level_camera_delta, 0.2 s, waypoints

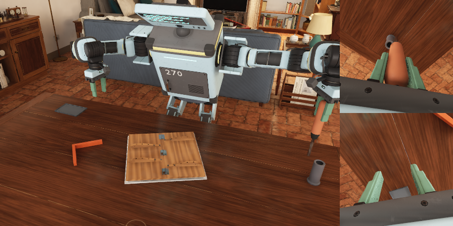R -336 597 1252, 0 100 -1, -50 0 -87, 54. L 523 492 854, -1 100 0, -10 0 99, 32. Base. Camera 784, 0 50 87, 100 -1 0

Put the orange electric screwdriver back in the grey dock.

R499500501500500500500 L499498501500500500469 B500523500
